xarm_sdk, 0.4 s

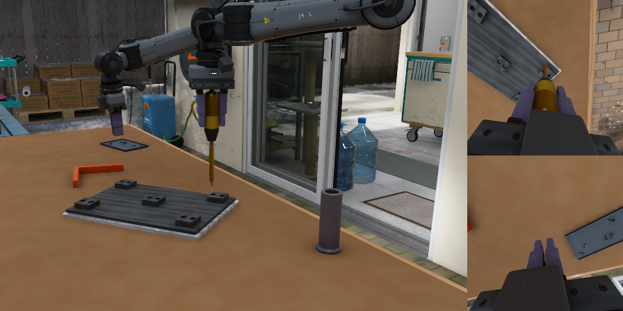R 302 -364 83, -8 -6 -100, 12 -99 5, 8. L 162 120 194, 0 -1 -100, -98 18 0, 35. Base. Camera 517 1144 400, -36 -90 -26, -93 37 1
right.set_servo_cartesian([302.1, -364.1, 82.5, 177.3, 5.0, 6.4])
right.set_gripper_position(69)
left.set_servo_cartesian([162.4, 120.4, 193.9, -179.9, -0.3, -100.4])
left.set_gripper_position(318)
base.move(0.0, 0.0, 0.0)

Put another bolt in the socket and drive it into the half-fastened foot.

right.set_servo_cartesian([278.5, -451.4, 75.3, 180.9, 15.6, -4.2])
right.set_gripper_position(80)
left.set_servo_cartesian([162.8, 120.3, 194.9, -179.9, -0.3, -100.4])
left.set_gripper_position(232)
base.move(0.0, -0.1, 0.0)
